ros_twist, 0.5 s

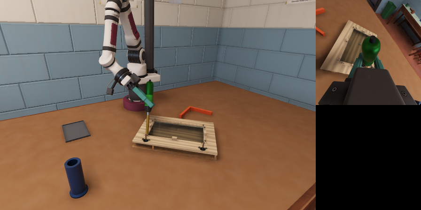R 322 -90 150, 66 44 -61, 73 -57 38, 31. Camera 873 -397 426, -78 48 -40, 52 86 2

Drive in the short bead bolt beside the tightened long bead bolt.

twist: {linear: {x: -0.006, y: -0.002, z: 0.028}, angular: {x: 0.12, y: 0.04, z: 0.25}}
gripper: {position: 0.000}
